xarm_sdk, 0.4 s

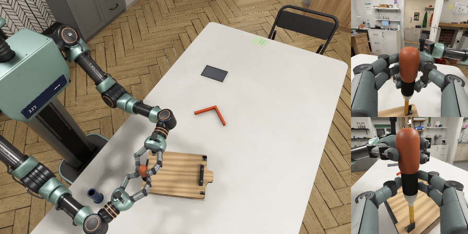R 646 -54 210, 19 98 -2, 98 -19 2, 22, tips 0 -19 145, 12 20 146, -12 20 146. L 646 -41 258, 16 -99 -4, -99 -16 0, 27, tips 0 22 145, 12 -23 146, -12 -23 146. Base. Camera 949 -234 1088, -32 46 -83, 86 51 -5
right.set_servo_cartesian([645.6, -54.3, 209.8, 133.6, -88.6, 125.5])
right.set_gripper_position(151)
right.move_thumb(0.0, -19.4, 144.6)
right.move_index(11.5, 20.1, 146.2)
right.move_middle(-11.5, 20.0, 146.1)
left.set_servo_cartesian([645.6, -41.4, 257.6, -179.5, -87.8, -81.3])
left.set_gripper_position(184)
left.move_thumb(0.0, 21.6, 145.1)
left.move_index(11.5, -22.8, 146.1)
left.move_middle(-11.5, -23.0, 146.2)
base.move(0.0, 0.0, 0.0)

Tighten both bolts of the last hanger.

right.set_servo_cartesian([645.2, -54.5, 204.1, 134.0, -88.6, 125.3])
right.set_gripper_position(52)
right.move_thumb(0.0, 12.0, 128.0)
right.move_index(11.5, -6.9, 134.3)
right.move_middle(-11.5, -5.9, 135.1)
left.set_servo_cartesian([644.5, -42.3, 252.5, -177.9, -87.9, -83.0])
left.set_gripper_position(86)
left.move_thumb(0.0, -11.9, 127.3)
left.move_index(11.5, 3.5, 135.8)
left.move_middle(-11.5, 3.3, 136.3)
